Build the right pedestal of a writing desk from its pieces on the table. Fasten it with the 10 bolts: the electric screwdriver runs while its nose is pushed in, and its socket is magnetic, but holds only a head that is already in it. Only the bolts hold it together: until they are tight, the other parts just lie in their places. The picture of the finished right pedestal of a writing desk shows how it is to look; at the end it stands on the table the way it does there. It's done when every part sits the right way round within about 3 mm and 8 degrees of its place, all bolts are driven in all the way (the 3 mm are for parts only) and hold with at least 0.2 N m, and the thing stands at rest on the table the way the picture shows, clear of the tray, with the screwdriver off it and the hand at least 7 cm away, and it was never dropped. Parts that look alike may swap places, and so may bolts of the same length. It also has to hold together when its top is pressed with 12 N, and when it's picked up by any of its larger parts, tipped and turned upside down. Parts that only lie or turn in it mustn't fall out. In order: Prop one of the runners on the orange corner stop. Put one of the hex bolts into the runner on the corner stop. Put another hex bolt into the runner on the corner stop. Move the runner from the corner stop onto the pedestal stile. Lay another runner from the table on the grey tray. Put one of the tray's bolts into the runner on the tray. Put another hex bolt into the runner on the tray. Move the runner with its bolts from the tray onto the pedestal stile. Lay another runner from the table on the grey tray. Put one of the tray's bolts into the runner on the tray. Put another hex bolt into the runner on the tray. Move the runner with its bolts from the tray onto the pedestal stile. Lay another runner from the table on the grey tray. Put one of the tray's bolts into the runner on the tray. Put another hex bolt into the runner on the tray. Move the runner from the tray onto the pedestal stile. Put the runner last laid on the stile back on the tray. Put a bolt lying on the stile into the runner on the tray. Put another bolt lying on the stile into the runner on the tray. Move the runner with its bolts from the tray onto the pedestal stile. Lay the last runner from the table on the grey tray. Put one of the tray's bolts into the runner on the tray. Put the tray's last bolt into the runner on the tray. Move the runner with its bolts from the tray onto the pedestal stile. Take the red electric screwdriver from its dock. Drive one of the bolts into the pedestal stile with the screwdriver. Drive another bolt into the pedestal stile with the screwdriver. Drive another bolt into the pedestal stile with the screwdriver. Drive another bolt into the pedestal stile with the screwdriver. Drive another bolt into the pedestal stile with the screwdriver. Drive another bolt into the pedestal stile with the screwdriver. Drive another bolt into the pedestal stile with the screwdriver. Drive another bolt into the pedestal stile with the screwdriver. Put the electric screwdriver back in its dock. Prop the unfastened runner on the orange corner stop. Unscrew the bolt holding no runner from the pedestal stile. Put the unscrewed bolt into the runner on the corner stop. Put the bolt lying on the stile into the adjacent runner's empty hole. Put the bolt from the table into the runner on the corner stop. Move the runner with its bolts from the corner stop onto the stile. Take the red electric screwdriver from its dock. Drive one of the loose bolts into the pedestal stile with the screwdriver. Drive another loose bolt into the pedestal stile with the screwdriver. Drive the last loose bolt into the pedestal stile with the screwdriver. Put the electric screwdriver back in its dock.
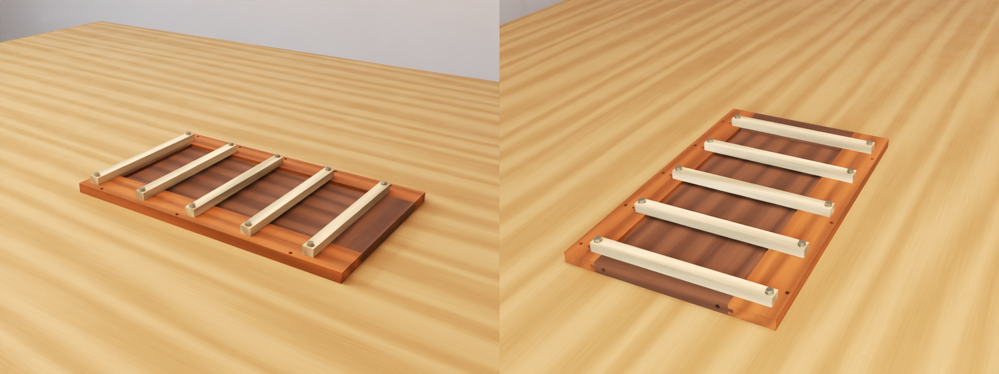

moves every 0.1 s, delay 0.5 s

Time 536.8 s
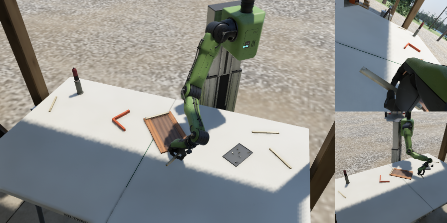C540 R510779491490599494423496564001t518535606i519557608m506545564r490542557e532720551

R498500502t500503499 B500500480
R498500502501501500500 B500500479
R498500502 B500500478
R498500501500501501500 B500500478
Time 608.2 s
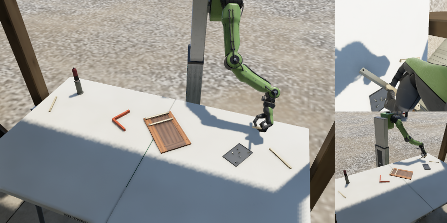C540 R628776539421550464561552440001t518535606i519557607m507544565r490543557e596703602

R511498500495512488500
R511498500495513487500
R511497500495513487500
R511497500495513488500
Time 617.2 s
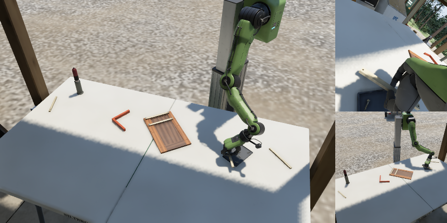C540 R584790503493600504400493502001t518534606i519556607m507544565r490543557e587712564

hold
Rt501504499i501496498
hold
Rt500504499
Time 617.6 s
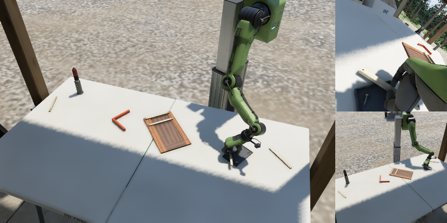C540 R585791506493600502401493511001t518534606i519556607m507544565r490543557e588713564

hold
hold
hold
hold
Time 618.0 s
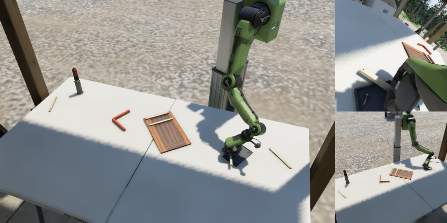C540 R585791506493600502401493511001t519535606i519556608m507544565r490543557e588713564

hold
hold
hold
hold
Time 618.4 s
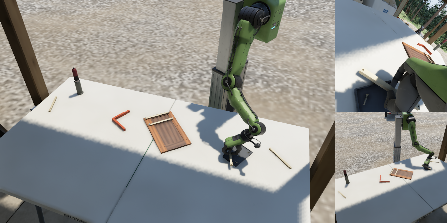C540 R585791506493600502401493511000t518535606i519556608m507544565r490543557e588713564

hold
hold
hold
hold
R500502500
R500505500500499499500
R500507500
R500507501500499499500
R500505500
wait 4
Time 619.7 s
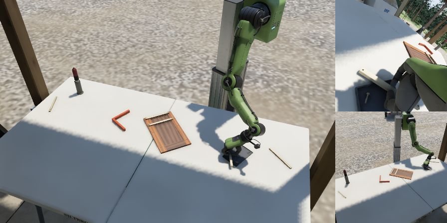C540 R585794506495600502401494510000t518535606i519556608m507544565r490543557e589713564

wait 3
R500501501
R501501500500500500500
R501501500
hold
R500501501
R499501500
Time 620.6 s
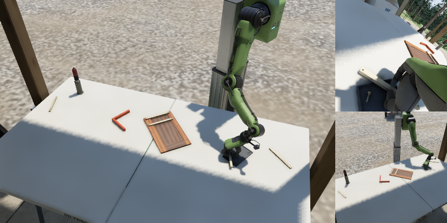C540 R585794506495600502401495510000t518535606i519556608m507544565r490543557e589713564

R499501500
R500501500
hold
R501501500500500500500
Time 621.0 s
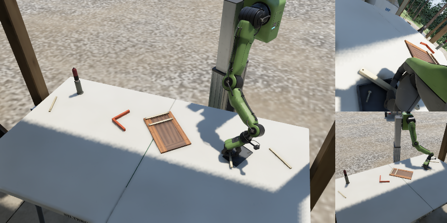C540 R585795506495600502401495510000t518535606i519556608m507544565r490543557e590713564

R500500500
hold
hold
hold
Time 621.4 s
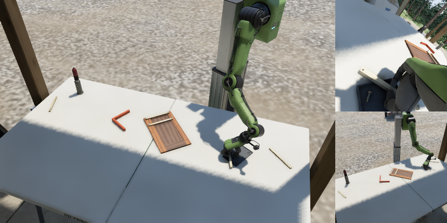C540 R585795506495600502401495510000t518535606i519556608m507544565r490543557e590713564

hold
hold
Ri500497499
Rt500501499i500499499
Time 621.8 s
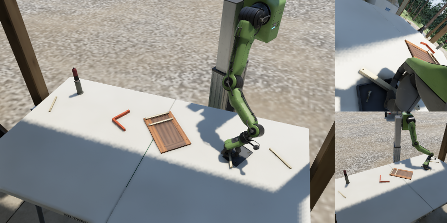C540 R585795506495600502401495510000t518535606i519556608m507544565r490543557e590713564

Rt500499500i500501500
Rt500498500i500502500
Rt500497500i500503500
Ri500502500
Rt500498500i500504500m500500501r500499501
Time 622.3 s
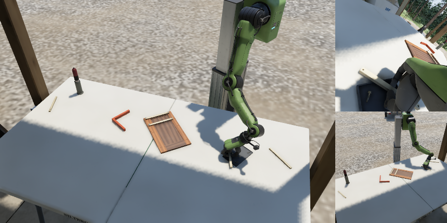C540 R585795506495600502401495510001t518535606i519556608m507544565r490543557e590713564

Ri499504500m500499505r500499505
Rm500500506r500498506
R501499500m500500506r500499506
Rm500500505r500499504
